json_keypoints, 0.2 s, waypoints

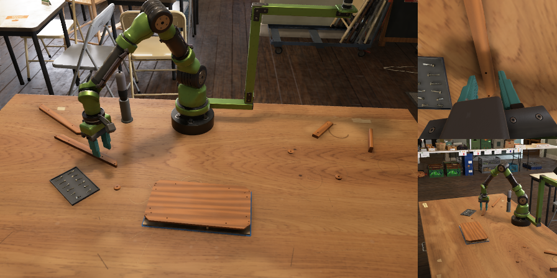R 242 -290 46, 0 0 -100, -88 47 0, 40. Camera 1166 121 830, -79 -4 -61, -6 100 1
{"arm": {"points": [242.2, -290.9, 166.4, 268.6, -304.4, 46.3, 215.8, -276.3, 46.4]}}

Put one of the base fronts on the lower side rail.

{"arm": {"points": [242.4, -291.7, 165.7, 268.9, -305.6, 45.6, 216.1, -277.3, 45.7]}}
